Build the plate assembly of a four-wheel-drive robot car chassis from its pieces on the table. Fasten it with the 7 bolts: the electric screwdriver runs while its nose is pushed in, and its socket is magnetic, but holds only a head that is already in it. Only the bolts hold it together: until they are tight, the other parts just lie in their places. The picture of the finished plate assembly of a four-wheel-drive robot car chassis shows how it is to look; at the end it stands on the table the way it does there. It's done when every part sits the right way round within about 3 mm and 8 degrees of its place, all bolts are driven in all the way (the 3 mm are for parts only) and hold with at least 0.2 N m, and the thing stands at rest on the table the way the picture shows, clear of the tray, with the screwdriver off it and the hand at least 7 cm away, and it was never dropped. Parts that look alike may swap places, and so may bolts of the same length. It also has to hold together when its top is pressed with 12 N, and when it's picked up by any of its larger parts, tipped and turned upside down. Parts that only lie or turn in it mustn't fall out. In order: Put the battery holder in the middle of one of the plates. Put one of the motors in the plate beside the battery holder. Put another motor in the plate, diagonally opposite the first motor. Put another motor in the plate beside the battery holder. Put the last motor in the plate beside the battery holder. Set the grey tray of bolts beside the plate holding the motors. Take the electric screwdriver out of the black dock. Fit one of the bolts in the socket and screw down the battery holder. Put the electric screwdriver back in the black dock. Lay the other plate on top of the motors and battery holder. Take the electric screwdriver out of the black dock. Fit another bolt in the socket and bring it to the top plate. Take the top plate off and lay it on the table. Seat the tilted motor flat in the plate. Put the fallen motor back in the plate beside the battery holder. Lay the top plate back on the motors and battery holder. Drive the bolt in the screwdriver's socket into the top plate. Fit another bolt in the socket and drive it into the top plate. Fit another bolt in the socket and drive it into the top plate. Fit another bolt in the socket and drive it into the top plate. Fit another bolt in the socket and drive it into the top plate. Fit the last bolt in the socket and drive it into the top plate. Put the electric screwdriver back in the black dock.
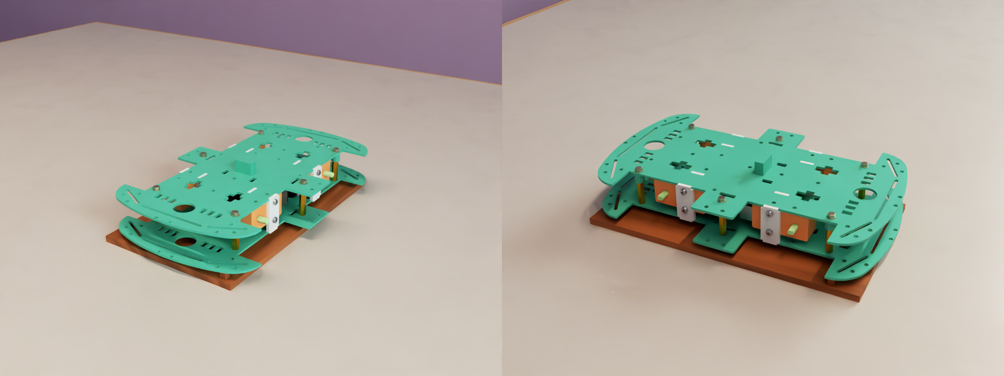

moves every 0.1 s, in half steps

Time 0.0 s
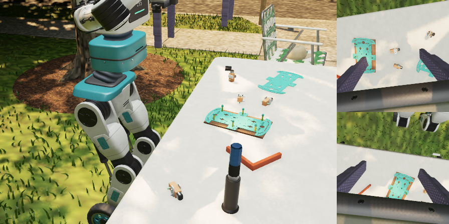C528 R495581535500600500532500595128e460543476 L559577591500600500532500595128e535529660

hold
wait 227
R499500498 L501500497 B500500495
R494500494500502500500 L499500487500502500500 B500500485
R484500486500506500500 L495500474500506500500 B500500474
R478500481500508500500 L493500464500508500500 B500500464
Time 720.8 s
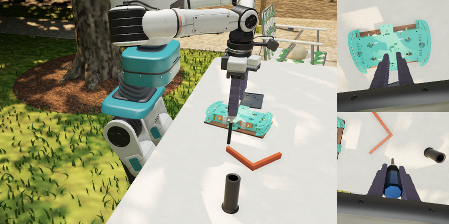C528 R546613459499600500473500404028e477542429 L566638534500600500414500551017e577552606

hold
hold
hold
hold
hold
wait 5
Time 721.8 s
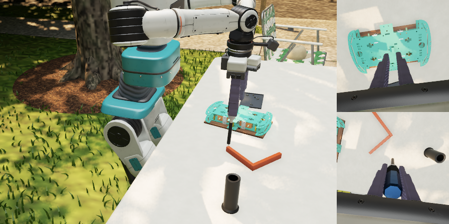C528 R546613459499600500473500404028e477542429 L566638534500600500414500551017e577552606

hold
hold
hold
hold
hold
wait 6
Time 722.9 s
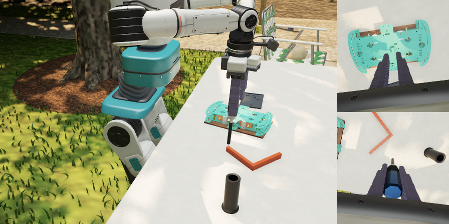C528 R546613459499600500473500404028e477542429 L566638534500600500414500551017e577552606

hold
hold
hold
hold
hold
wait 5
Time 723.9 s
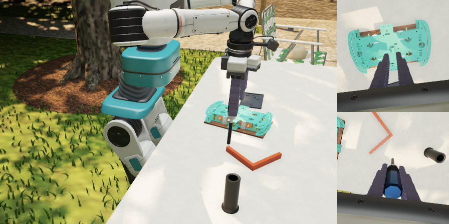C528 R546613459499600500473500404028e477542429 L566638534500600500414500551017e577552606

R500496504 L497500499497500502492
R503494512500498500500 L493500497492500505500
R507490526500494500500 L486502497479498511500
R510486546500492500500 L475504495465498520500
R514484562499490498500 L462508493453498528500
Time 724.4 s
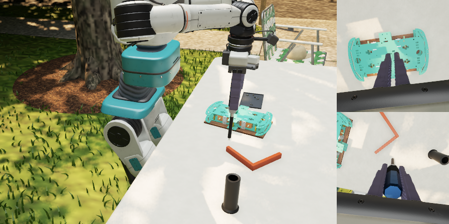C528 R548610466500600500477500403028e481540431 L561638533489597480414500550009e578556617

R518486572499490498500 L455514493445498533500
R520490580502490499500e554468525 L455520493444498531500
R520492582503490501500 L462530496450496530500
R518494584500490500500 L472534497462498522500
R520500582500490500500 L483534499475498513500
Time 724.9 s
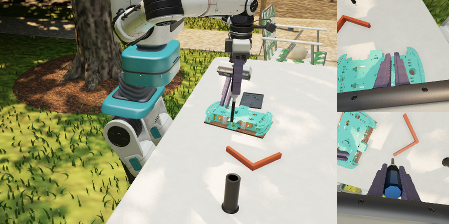C528 R553608489500600499487499401028e496532438 L551646532468574441412500548009e573578644

R520504582502490499500 L492528498487498509500
R518506584502490499500e558480546 L497520499495500503500
R518508584502490499500 L500510500
R519514581502490499500
R518520572502490499500 L500502500
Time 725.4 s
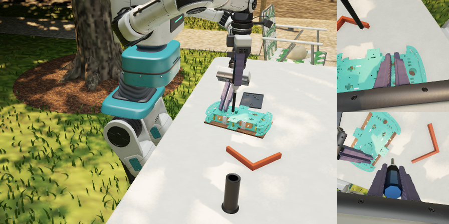C528 R558612511501600500497500400028e514528451 L551650532466571438412500548009e570583646

R516524559501492497500
R511528543499492498500
R508528528500494500500
R505526516
R502518506
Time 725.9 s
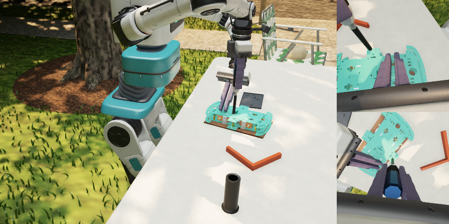C528 R561620521501600499502499400028e523530459 L551650532466571438412500548009e570583646

R500510500
hold
hold
R498498501
hold
hold
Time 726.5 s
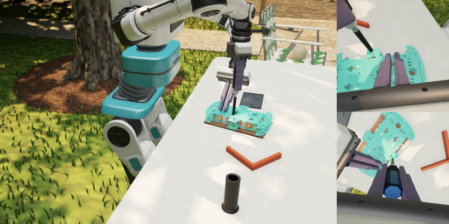C528 R561620520501600499502499400028e523531459 L551650532466571438412500548009e570583646

hold
hold
hold
hold
hold
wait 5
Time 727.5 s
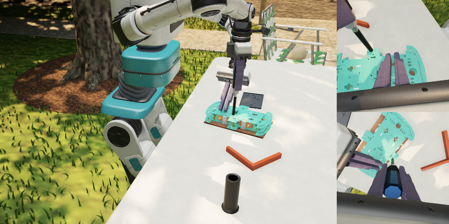C528 R561620520501600499502499400028e523531459 L551650532466571438412500548009e570583646

hold
hold
hold
hold
hold
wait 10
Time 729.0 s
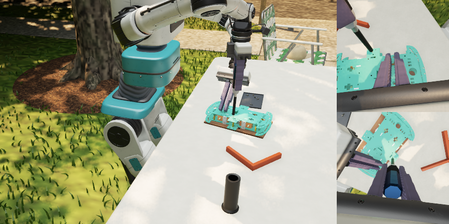C528 R561620520501600499502499400028e523531459 L551650532466571438412500548009e570583646

hold
hold
hold
hold
hold
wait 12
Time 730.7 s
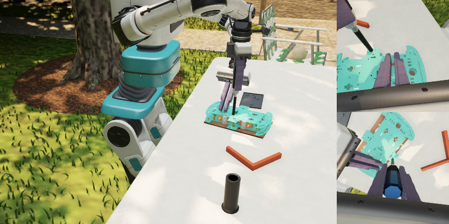C528 R561620520501600499502499400028e523531459 L551650532466571438412500548009e570583646

hold
hold
hold
hold
hold
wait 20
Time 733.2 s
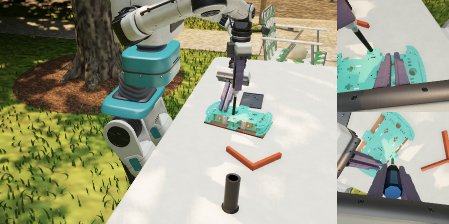C528 R561620520501600499502499400028e523531459 L551650532466571438412500548009e570583646

hold
hold
hold
hold
hold
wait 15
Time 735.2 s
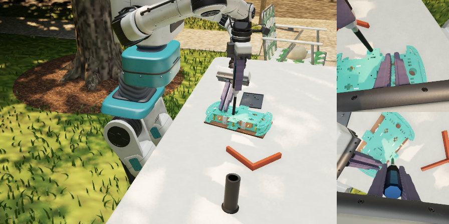C528 R561620520501600499502499400028e523531459 L551650532466571438412500548009e570583646

hold
hold
hold
hold
hold
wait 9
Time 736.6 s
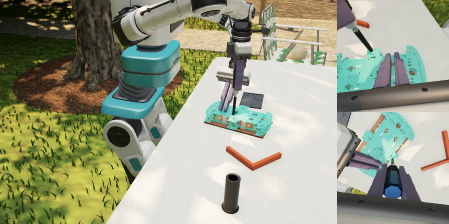C528 R561620520501600499502499400028e523531459 L551650532466571438412500548009e570583646

hold
hold
hold
hold
hold
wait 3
